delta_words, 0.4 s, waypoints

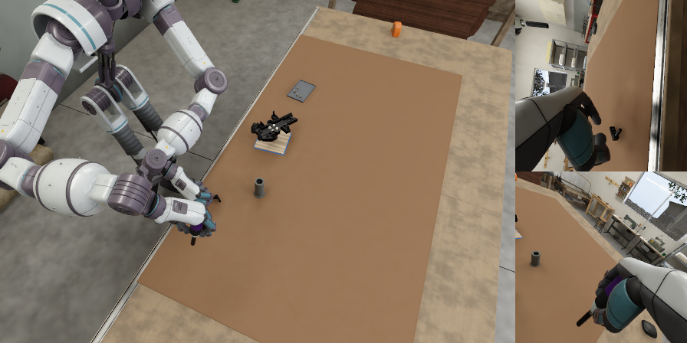R -187 941 486, 1 100 0, 100 -1 1, 25, tips 22 37 152, 33 82 154, 9 83 153. L -200 1218 789, 61 71 34, -55 7 83, 9, tips 24 -37 133, 26 -79 135, 8 -54 93. Base. Camera 2033, 0 80 59, 100 0 0

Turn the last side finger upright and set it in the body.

R up 1 tipaway 0 close 15t501522493i498490497m499487495 L right 25 down 47 away 13 cw 1 close 1t500500500i500500500m500500500 B500500500
